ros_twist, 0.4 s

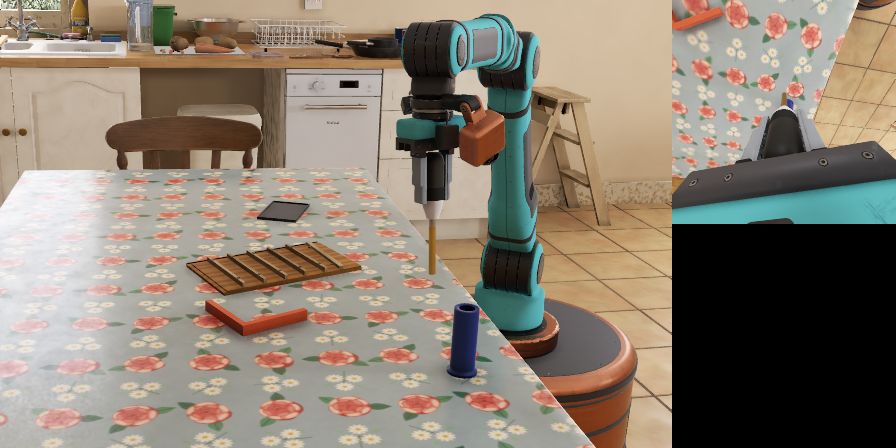R 794 359 1023, 0 8 -100, -99 13 1, 36. Base. Camera 1828 1266 1395, -64 -70 -30, -74 67 3

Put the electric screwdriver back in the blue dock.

twist: {linear: {x: 0.046, y: 0.179, z: -0.025}, angular: {x: -0.16, y: 0.03, z: 0.01}}
gripper: {position: 0.026}
cmd_vel: {linear: {x: 0.000, y: 0.000}, angular: {z: 0.000}}
